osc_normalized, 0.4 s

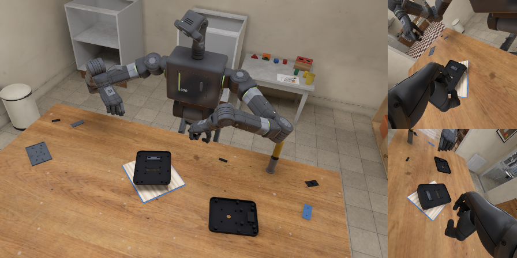R 379 -270 293, 0 0 -100, 50 86 0, 15, tips 17 26 107, 17 69 108, 6 43 74, -10 40 66, -21 39 60. L 378 123 252, 1 0 -100, 19 98 0, 13, tips 18 -27 106, 17 -67 108, 7 -44 74, -10 -40 66, -21 -39 60. Base. Camera 1321 307 1126, -75 -17 -65, -28 96 7

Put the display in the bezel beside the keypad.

[-0.002, 0.002, 0.001, 0.000, 0.000, 0.000, 0.68, 0.000, 0.000, 0.000, 0.000, 0.000, 0.000, 0.000, 0.000, 0.000, 0.000, 0.000, 0.000, 0.000, 0.000, 0.000, 0.015, 0.337, 0.132, -0.011, 0.002, 0.431, 0.73, 0.000, 0.000, 0.000, 0.000, 0.000, 0.000, 0.000, 0.000, 0.000, 0.000, 0.000, 0.000, 0.000, 0.000, 0.000, 0.000, 0.000, 0.000]
